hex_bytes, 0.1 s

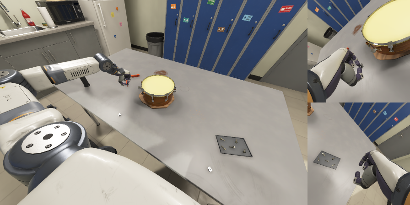R 511 292 95, 2 100 0, 30 -1 95, 11, tips 17 29 107, 17 66 108, 7 43 74, -10 40 66, -21 39 60. L -187 440 573, 0 100 -1, -51 -1 -86, 1, tips 18 -33 107, 19 -56 108, 6 -44 68, -10 -41 61, -21 -40 55. Base. Head 32 48. Camera 556, 0 74 67, 100 0 0

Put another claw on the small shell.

800800800800800800E308008008008008008008008008008008008008008008008AD7347BC80A7FC75DFFF800800800800800800800800800800800800800800800800800800800800
